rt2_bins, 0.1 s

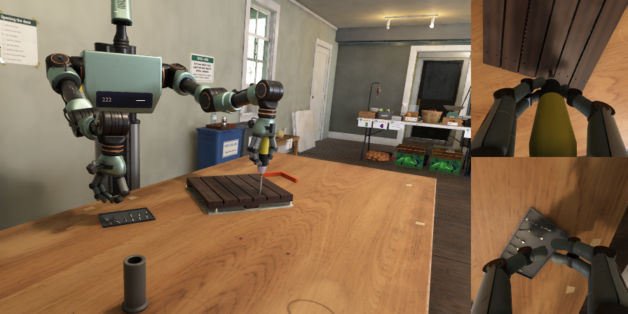R 627 -139 813, -7 -6 -100, -75 -66 9, 4, tips 0 -11 129, 12 10 131, -12 10 131. L 681 344 920, -1 -4 -100, -14 99 -4, 23, tips 0 25 145, 12 -14 146, -12 -17 146. Base. Camera 1608 -264 1168, -86 47 -21, 47 88 5

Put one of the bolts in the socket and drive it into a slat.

0 128 128 128 128 128 128 246 128 128 128 128 128 128 128 128 128 128 128 128 128 128 128 238 128 128 128 128 128 128 128 128 128 128 128 128
